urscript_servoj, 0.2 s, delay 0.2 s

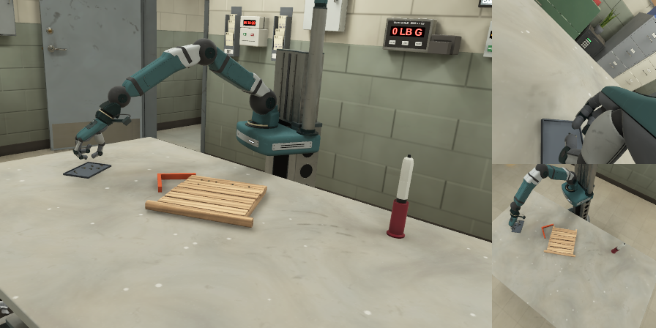R joints -8 50 72 21 -6, 767 107 55, 1 -6 -100, 98 22 -1, 4, tips 17 33 107, 18 61 108, 6 43 74. Torso joints 508. Base. Camera 905 1599 501, -42 -86 -29, -90 42 6
servoj([-0.1335, 0.8719, 1.2611, 0.3633, -0.1068])
rq_move(246)
set_thumb([0.017, 0.033, 0.107])
set_index([0.018, 0.061, 0.108])
set_middle([0.006, 0.043, 0.074])
set_torso([0.508])
set_base([0.000, 0.000, 0.0000])

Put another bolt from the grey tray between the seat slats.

servoj([-0.0709, 1.0447, 1.0197, 0.4314, -0.1144])
rq_move(249)
set_thumb([0.018, 0.034, 0.106])
set_index([0.018, 0.060, 0.107])
set_middle([0.006, 0.043, 0.072])
set_base([0.000, 0.000, -0.0002])
